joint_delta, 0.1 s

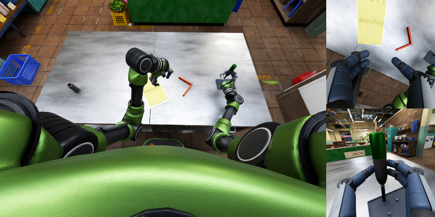R joints 34 9 71 97 -58 -14, 671 -455 883, 96 -28 2, -28 -96 1, 23, tips 0 -20 144, 12 20 146, -12 20 146. L joints -21 13 137 24 -104 155, 463 30 1048, 18 -6 -98, 50 -85 15, 50, tips 0 34 145, 12 -33 147, -12 -33 147. Torso joints 597. Base. Camera 89 2 1577, 36 2 -93, 6 -100 0

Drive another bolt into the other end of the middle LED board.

R497486517493483508485t500518493i500485494m500485495 L500500500500500500501t500500500i500501500m500500500 B500500500
